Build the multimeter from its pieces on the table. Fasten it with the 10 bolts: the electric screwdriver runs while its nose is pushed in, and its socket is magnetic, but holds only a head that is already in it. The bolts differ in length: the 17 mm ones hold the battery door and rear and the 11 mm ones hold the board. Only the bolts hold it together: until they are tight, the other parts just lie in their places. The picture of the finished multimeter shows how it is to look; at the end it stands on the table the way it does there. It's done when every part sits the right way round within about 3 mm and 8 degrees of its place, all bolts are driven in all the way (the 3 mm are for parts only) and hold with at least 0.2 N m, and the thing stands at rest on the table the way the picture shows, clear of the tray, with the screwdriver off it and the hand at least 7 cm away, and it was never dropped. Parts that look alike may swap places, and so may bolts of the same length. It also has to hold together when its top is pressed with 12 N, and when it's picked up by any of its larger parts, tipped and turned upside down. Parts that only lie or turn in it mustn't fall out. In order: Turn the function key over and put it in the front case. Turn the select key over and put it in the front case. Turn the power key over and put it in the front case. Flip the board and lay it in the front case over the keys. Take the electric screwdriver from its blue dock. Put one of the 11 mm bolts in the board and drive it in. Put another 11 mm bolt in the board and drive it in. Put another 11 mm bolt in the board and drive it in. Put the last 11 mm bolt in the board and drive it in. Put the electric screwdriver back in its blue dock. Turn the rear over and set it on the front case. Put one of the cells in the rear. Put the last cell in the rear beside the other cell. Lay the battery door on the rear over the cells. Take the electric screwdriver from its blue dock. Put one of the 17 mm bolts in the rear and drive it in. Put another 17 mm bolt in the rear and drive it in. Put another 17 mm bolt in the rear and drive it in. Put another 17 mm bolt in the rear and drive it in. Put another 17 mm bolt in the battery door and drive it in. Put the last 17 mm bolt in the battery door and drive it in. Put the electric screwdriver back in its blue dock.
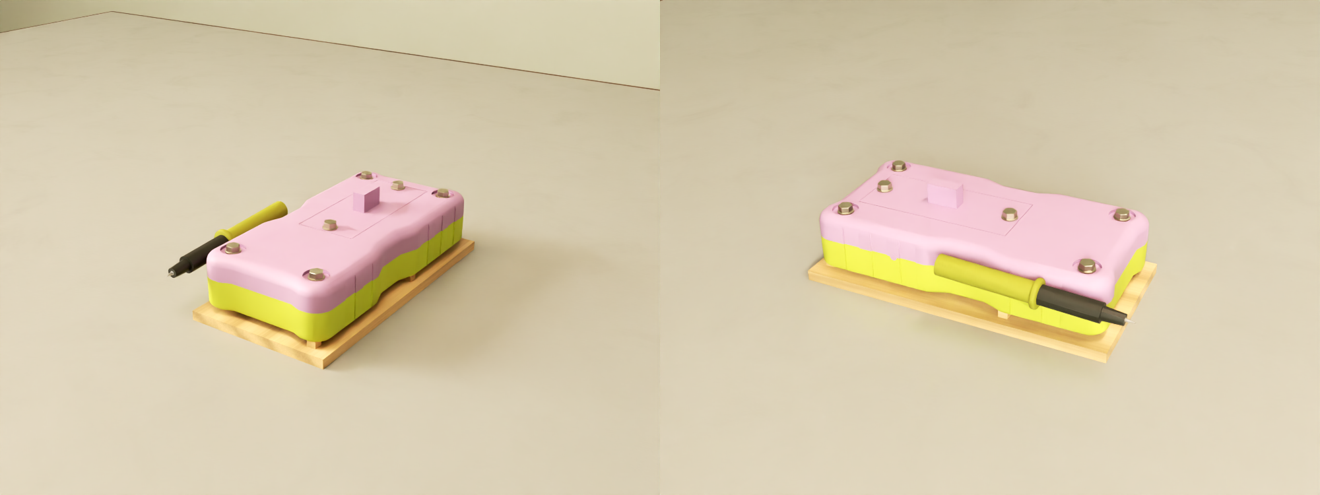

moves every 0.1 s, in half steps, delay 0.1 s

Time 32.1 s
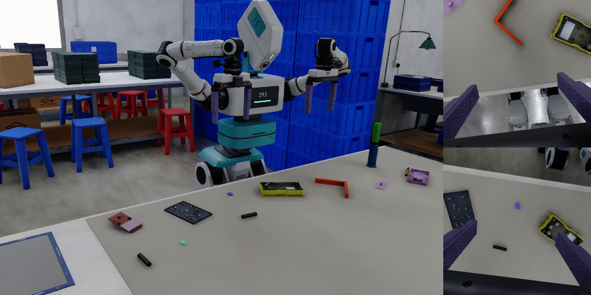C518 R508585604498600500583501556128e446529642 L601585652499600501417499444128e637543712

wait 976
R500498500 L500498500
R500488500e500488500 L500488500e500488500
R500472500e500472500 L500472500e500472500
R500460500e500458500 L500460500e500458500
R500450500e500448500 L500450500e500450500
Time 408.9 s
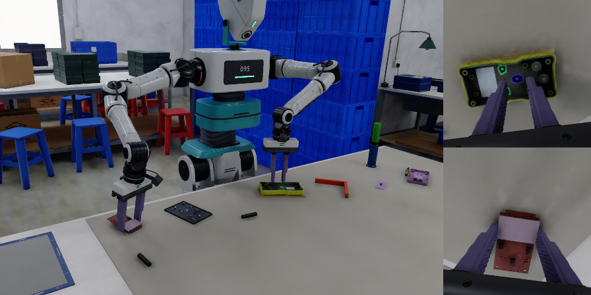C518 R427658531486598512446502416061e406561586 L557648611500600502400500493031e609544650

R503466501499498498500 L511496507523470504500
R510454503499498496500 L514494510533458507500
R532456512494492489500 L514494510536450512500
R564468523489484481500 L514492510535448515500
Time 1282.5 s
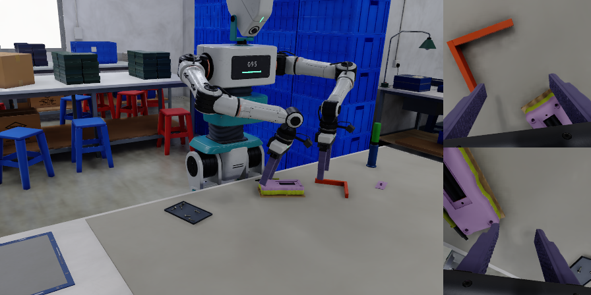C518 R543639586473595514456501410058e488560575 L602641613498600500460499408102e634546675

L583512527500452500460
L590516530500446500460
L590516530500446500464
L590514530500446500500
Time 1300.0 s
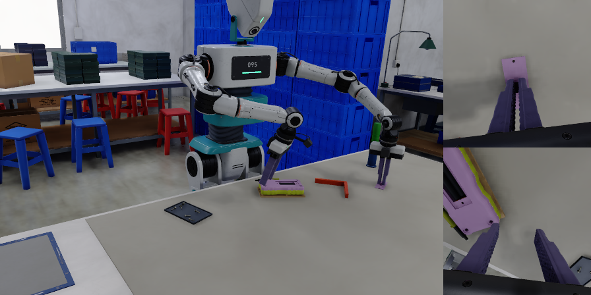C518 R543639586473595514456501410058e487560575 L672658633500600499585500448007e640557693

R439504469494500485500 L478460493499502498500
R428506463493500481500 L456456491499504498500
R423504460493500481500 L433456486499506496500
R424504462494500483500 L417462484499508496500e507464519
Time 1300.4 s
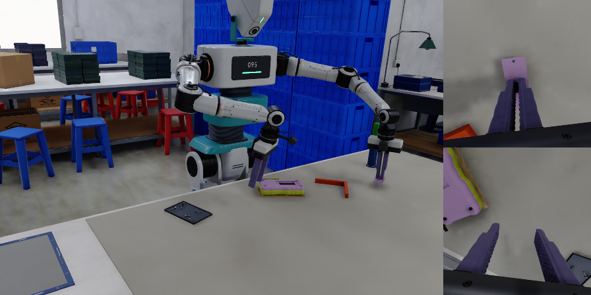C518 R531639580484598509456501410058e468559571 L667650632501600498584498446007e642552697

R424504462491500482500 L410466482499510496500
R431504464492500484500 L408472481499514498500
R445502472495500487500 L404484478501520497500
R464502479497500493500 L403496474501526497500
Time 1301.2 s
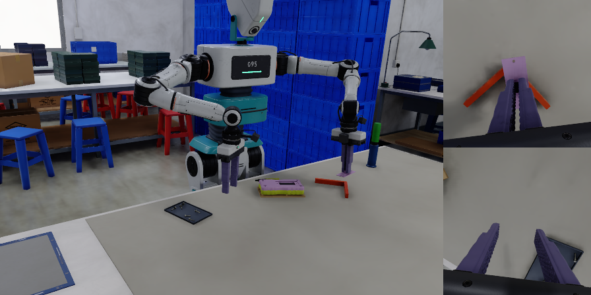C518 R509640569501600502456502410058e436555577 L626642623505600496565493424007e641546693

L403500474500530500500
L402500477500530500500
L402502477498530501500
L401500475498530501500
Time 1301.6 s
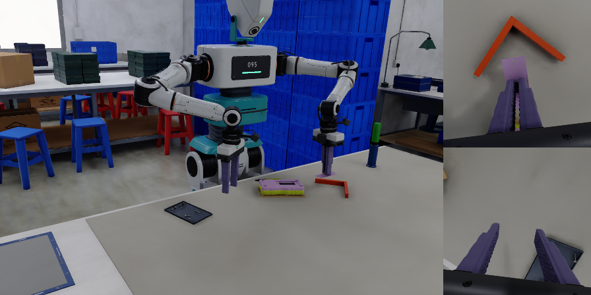C518 R509640569501600502456502410058e436555577 L605642618505600495546493411007e637546681

L403500474497528499500e461500436
L401498475499528498500
L403498474499530498500
L411500478498528501500
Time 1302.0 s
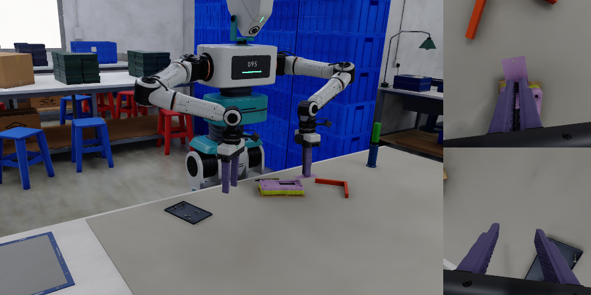C518 R509640569501600502456502410058e436555577 L582642613505600492525492404007e629546668

L430500483498522501500
L455500489498514501500
L479500495
hold
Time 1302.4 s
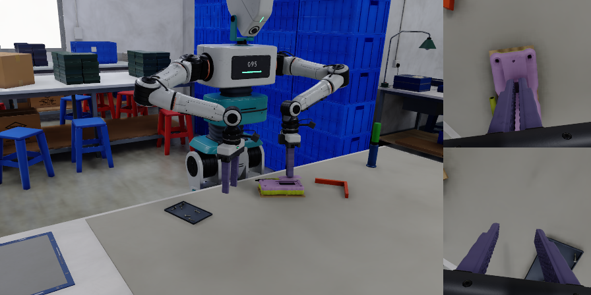C518 R509640569501600502456502410058e436555577 L567642609504600491508491401007e620548658

hold
L500500500500502500500
hold
hold
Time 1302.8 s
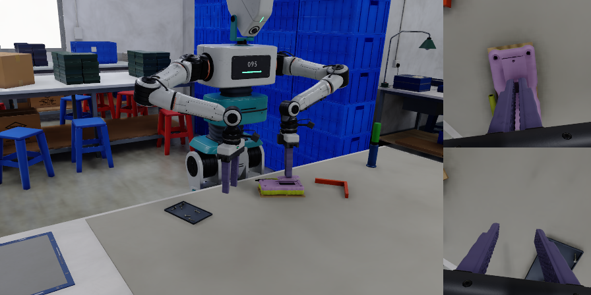C518 R509640569501600502456502410058e436555577 L566642609504599491507490401007e620548658

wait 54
L500502500
L500508500
L500514500
L500518500
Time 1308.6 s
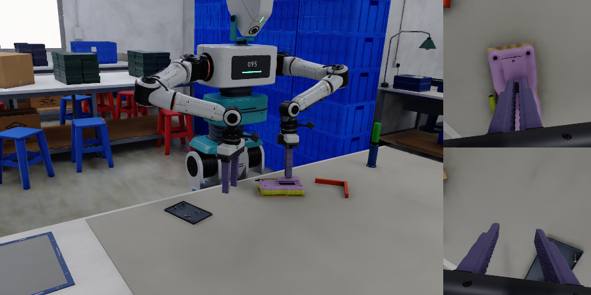C518 R509640569501600502456502410058e436555577 L566643609504599491507490401007e620548658

L500518500
L500514500
L500510500
L499506503
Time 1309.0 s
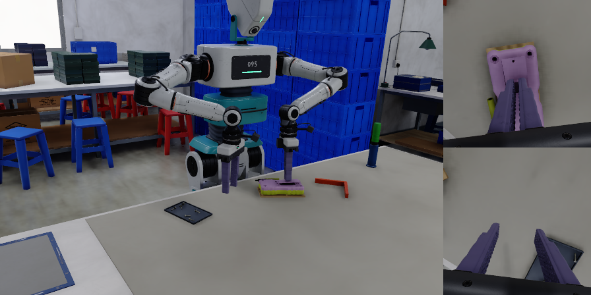C518 R509640569501600502456502410058e436555577 L566647609504599491507490401007e619550658

L497504503
L496502501502500499500
L498502501503500501500
L500502500505500502500
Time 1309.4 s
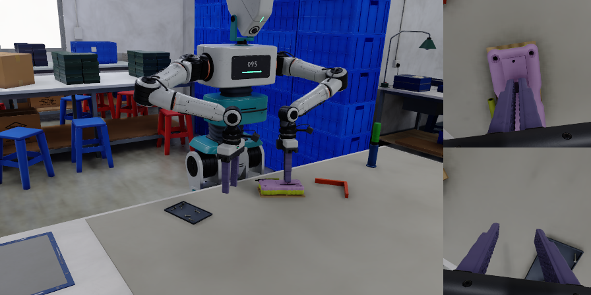C518 R509640569501600502456502410058e436555577 L566648610504600491507491401007e619551657

L500502500508500504500
L500502500508502505500
L500502500508502505500
L502502499506500504500
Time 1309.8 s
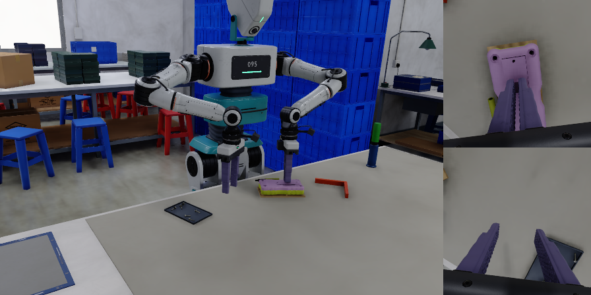C518 R509640569501600502456502410058e436555577 L565648609501600496507496400007e618552657

L502502499
L502502499502500499500
hold
L500500500500500500500
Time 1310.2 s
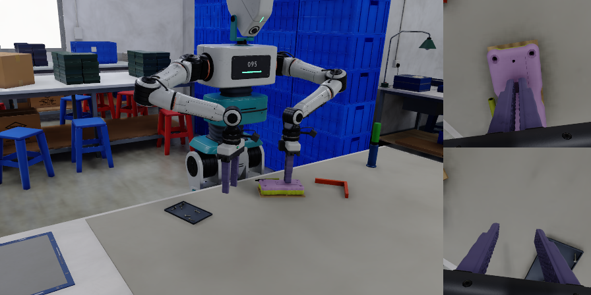C518 R509640569501600502456502410058e436555577 L566649609499600500507500400007e618553657

hold
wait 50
L500500500500500500514
hold
hold
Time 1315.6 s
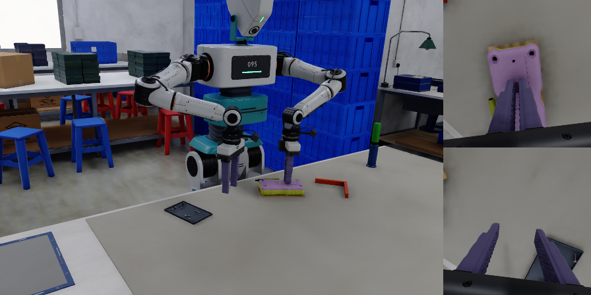C518 R509640569501600502456502410058e436555577 L566649609499600500507500400007e618553657

hold
hold
L500492500
L500480500500500500540
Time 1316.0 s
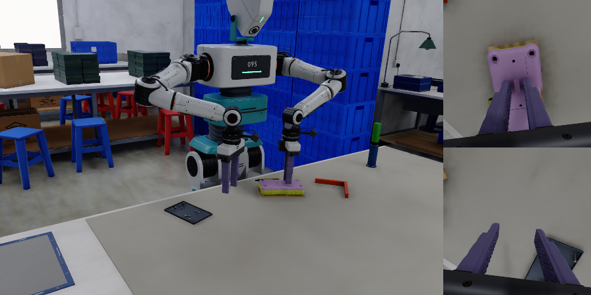C518 R509640569501600502456502410058e436555577 L566648609499600500507500400021e618553657

L500464500500500500540
L500454500500500500522
L500458500
L499470498
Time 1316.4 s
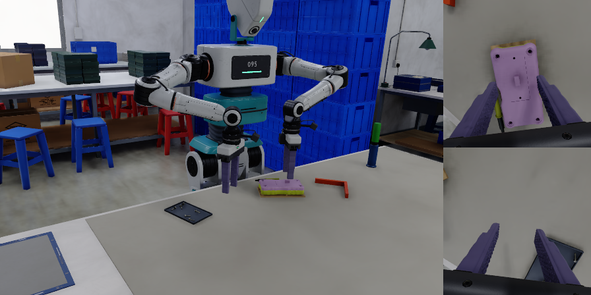C518 R509640569501600502456502410058e436555577 L566640609499600499507499400064e619549658

L502484499
L500494500
hold
hold
hold
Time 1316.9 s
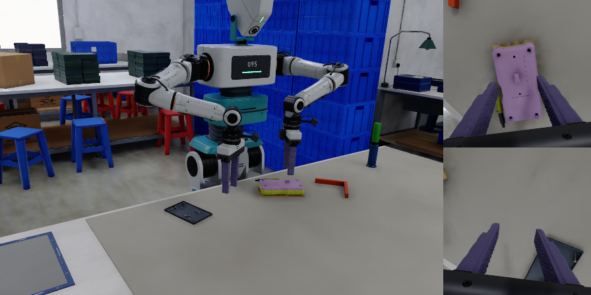C518 R509640569501600502456502410058e436555577 L566637609499600500507500400064e620546658

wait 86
L509496507500498500500
L527490520500496500500
L549484535500494500500
L568478550500492500500
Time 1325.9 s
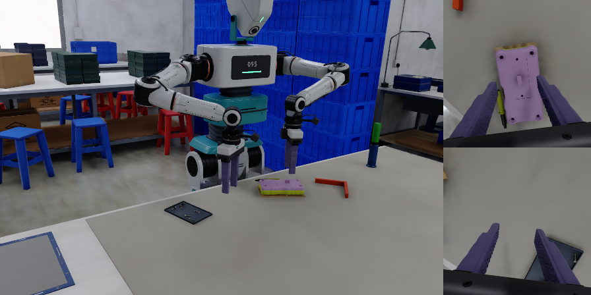C518 R509640569501600502456502410058e436555577 L568636611499600499508499400064e622546660

L577474559500490500500e556472575
L580472560502488499500
L580474560503488501500
L582474559503490501500
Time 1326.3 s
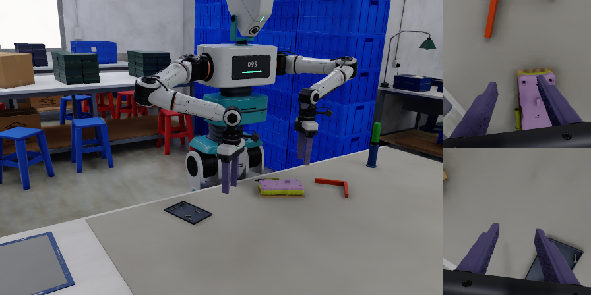C518 R509640569501600502456502410058e436555577 L585630623499600499516499401064e634540676

L582474561502490499500
L582474561502488499500
L582472559502488499500e517484598
Re502496499 L580472560502490499500
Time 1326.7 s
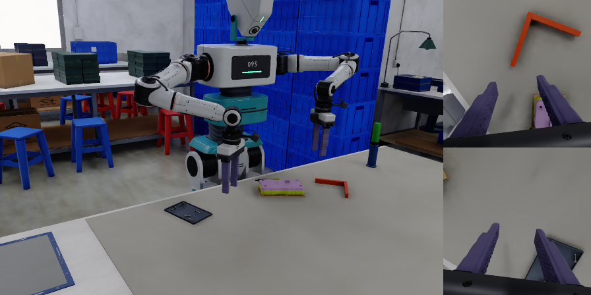C518 R509640569501600502456502410058e436555577 L603625636499600499524499403064e643537698

L581472562502490499500
L580472560502490499500
L580474560502490499500
L579472558502488499500
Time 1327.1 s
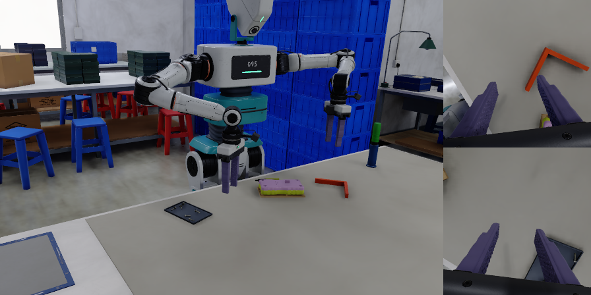C518 R509640569501600502456502410058e436554577 L621618649498600499531500405064e644535720

L578472561502488499500
L580472560499490498500
L580474560501490497500
L582472559502488499500
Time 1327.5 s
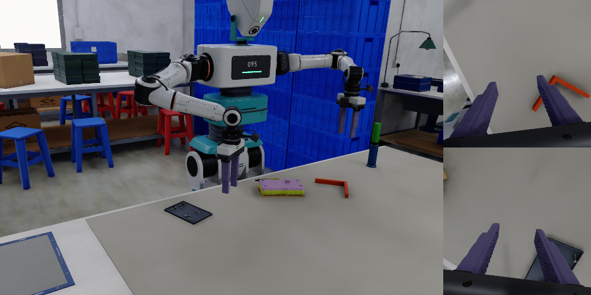C518 R509640569501600502456502410058e436554577 L638612662499600498539499408064e640538738

L582472559502488499500
L582474559502490499500
L582474559502490499500
L582474559499488498500
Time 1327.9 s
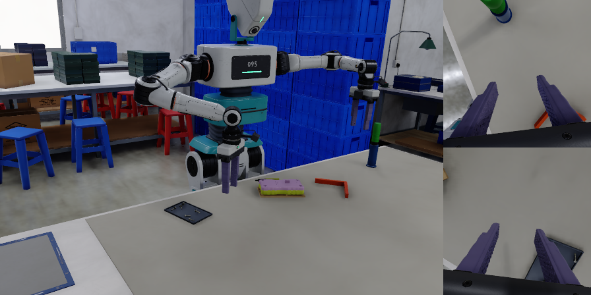C518 R509640569501600502456502410058e436554577 L657606675498600499547500412064e637540748

L582476559501488497500
L582478559502490499500
L572486550502492499500
L554498537
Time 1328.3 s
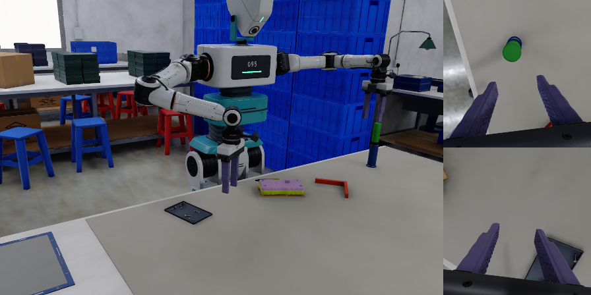C518 R509640569501600502456502410058e436554577 L675601688498600498554500416064e635541751

L534504522501498497500
L514504510
hold
hold
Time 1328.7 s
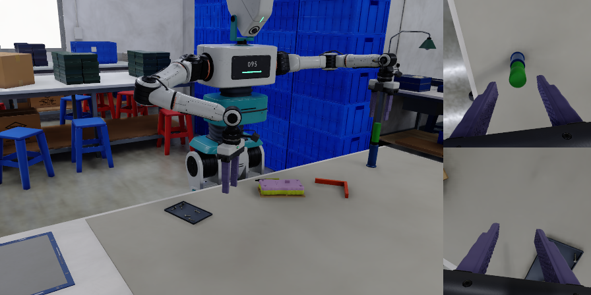C518 R509640569501600502456502410058e436554577 L683601693499600499556500417064e635540751

hold
hold
hold
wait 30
L500506500
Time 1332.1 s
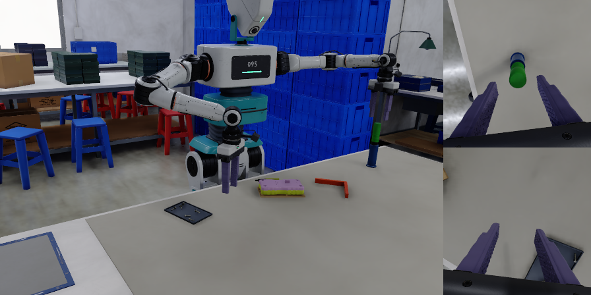C518 R509640569501600502456502410058e436554577 L683601693499600499556500417064e635540751

L502518499
L500534500
L500550500
L500560500
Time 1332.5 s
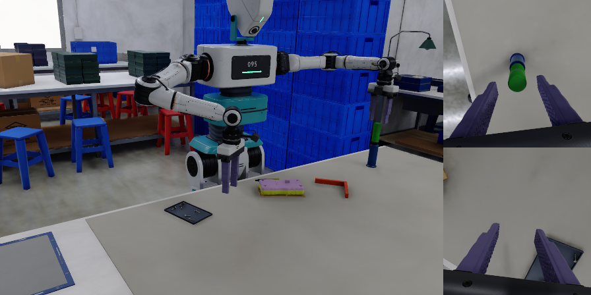C518 R509640569501600502456502410058e436554577 L683606693499600499556500417064e635541751

L500564500
L500560500
L500552500
L500538500
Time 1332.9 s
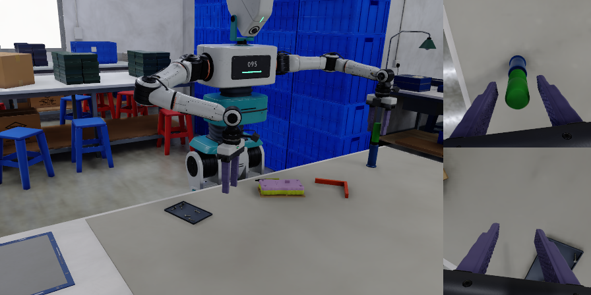C518 R509640569501600502456502410058e436554577 L683620693499600499556500417064e635542750

L500522500
L500510500
hold
hold
